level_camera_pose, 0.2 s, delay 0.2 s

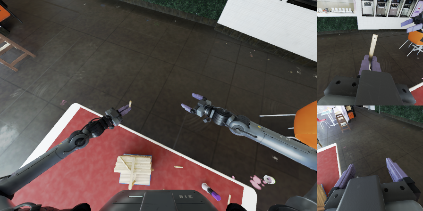R 193 614 273, -61 46 65, 72 -2 69, 94. L -190 621 225, 67 31 67, 67 12 -73, 11. Base. Head 0 69. Camera 1049, 0 93 36, 100 0 0
R548654318439546565572498569094 L453655306567531567567512427011 B500500500 E500500

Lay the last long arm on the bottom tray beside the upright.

R547656316440553560571500571094 L463656304584537539541501409008 E501500
